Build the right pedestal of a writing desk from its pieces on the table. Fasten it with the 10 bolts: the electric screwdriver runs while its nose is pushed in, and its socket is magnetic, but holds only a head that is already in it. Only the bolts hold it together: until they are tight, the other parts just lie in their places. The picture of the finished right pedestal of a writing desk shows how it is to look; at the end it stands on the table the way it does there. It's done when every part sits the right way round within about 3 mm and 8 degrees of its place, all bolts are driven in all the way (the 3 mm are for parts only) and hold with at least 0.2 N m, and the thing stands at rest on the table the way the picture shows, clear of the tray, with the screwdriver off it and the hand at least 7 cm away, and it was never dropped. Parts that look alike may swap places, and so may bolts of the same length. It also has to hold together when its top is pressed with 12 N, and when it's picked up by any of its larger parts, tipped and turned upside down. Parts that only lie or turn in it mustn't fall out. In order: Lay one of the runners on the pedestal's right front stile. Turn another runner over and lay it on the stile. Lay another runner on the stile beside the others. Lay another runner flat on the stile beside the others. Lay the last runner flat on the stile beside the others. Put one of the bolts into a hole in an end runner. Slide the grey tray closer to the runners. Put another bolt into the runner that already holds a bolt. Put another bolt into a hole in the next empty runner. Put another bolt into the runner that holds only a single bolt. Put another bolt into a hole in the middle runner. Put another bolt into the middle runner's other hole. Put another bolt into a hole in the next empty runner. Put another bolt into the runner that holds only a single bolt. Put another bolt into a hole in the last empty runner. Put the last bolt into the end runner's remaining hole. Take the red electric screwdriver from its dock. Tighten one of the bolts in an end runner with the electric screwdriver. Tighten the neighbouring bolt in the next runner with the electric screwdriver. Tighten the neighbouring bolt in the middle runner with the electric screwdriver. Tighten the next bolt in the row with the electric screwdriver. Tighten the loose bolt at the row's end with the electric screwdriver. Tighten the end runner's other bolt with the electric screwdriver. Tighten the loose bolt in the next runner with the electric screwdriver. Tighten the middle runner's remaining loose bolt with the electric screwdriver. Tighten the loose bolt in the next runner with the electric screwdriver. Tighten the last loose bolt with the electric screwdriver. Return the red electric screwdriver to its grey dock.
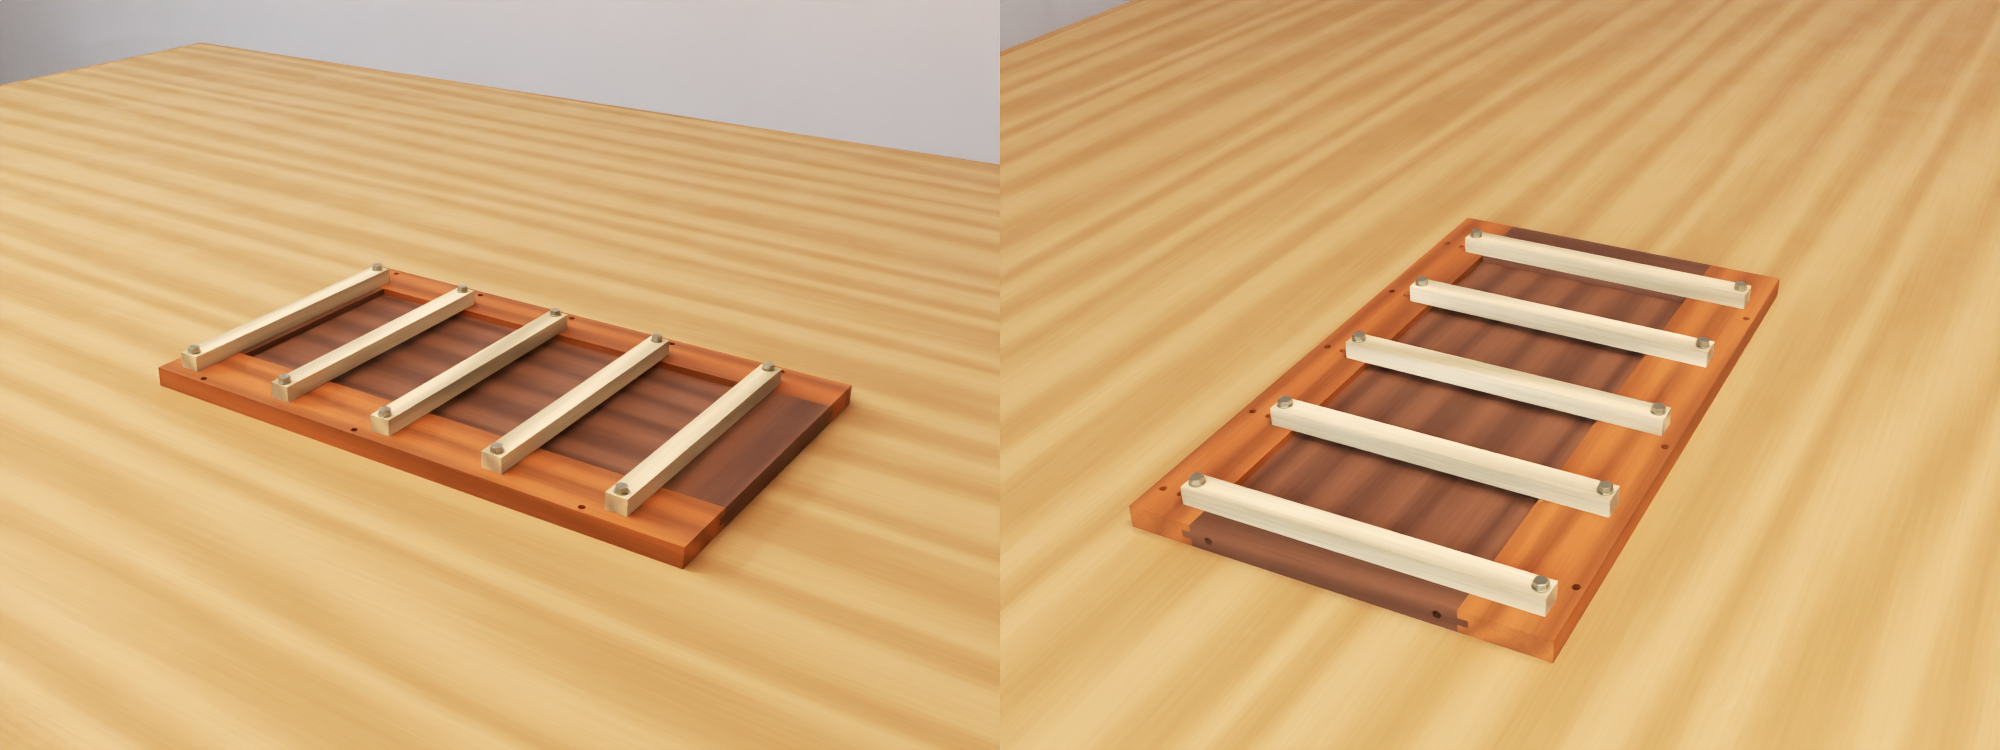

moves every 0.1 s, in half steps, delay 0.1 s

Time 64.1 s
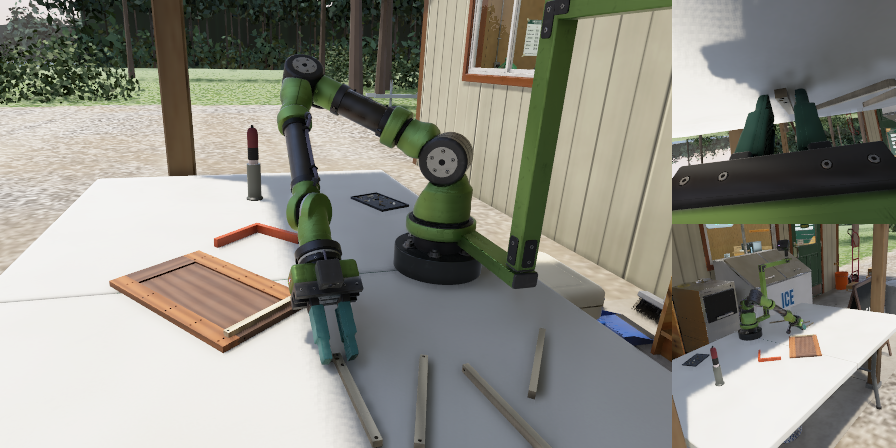C519 R504594383521564426596500528025e485510487

hold
hold
hold
hold
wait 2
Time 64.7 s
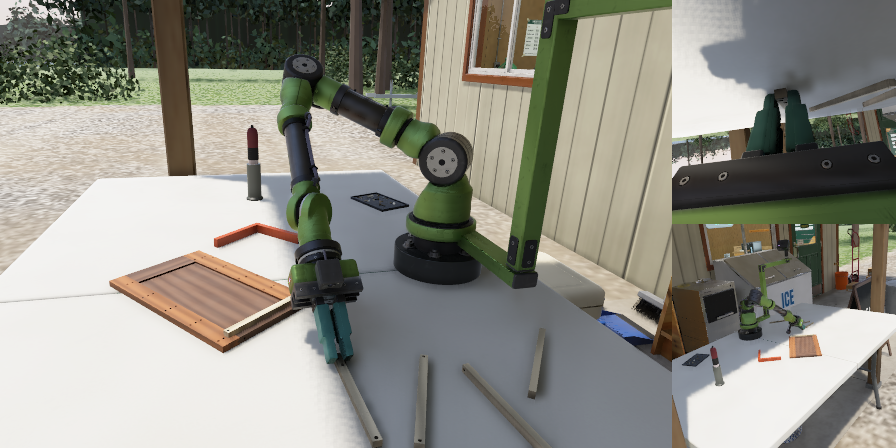C519 R504594383521564426596500528011e485510487

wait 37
R500494500
R500488500
R500478500
R500468500
R498458500501500504500
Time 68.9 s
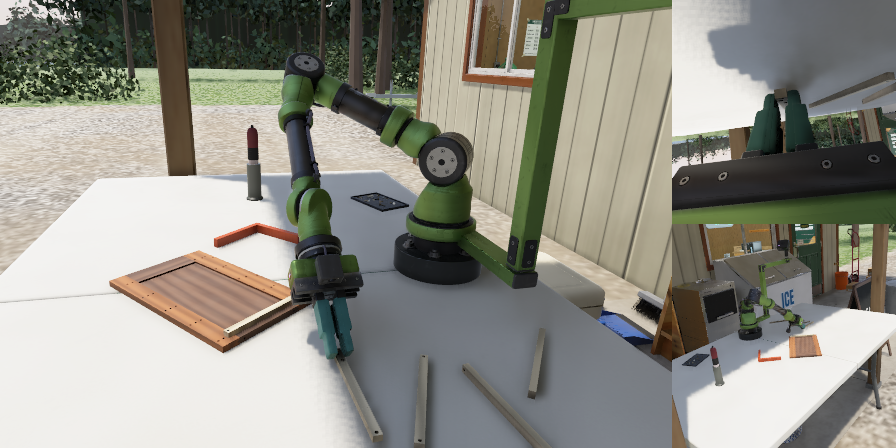C519 R504591383521564426596500528011e486509488

R496448497504498509500
R487436493508496520500
R477424491512492533500
R472414488519488547500
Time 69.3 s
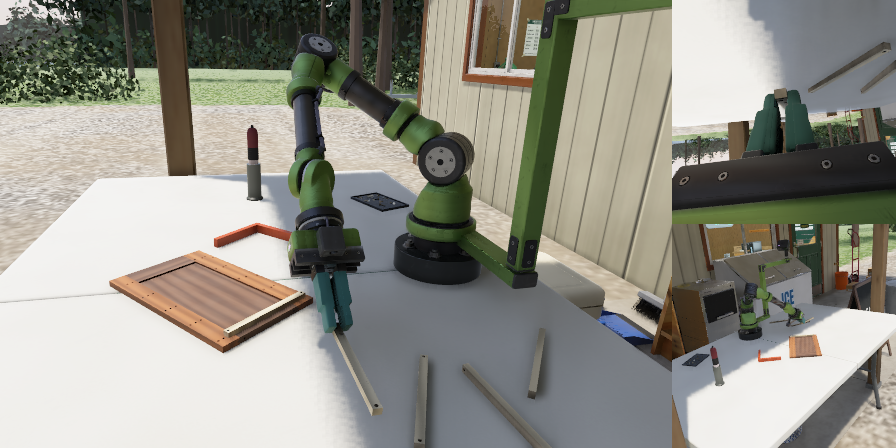C519 R503580382517568429595507529011e493499489

R466410487526486554500
R466410487530484557500
R466416487531484557500
R464434489535482558500
